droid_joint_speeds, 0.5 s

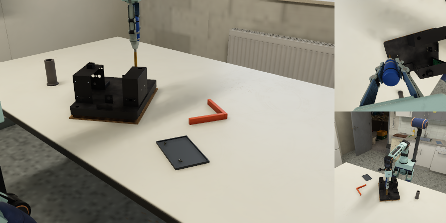R joints -15 49 -27 59 20 76 49, 663 29 221, 0 0 -100, -84 -55 0, 36. Torso joints 324. Base. Camera -203 -953 514, 66 62 -42, 69 -73 0

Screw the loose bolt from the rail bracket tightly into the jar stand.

[-0.03, 0.00, 0.01, 0.06, 0.00, -0.06, 0.02, 0.99, 0.000, 0.000, 0.000, 0.000]
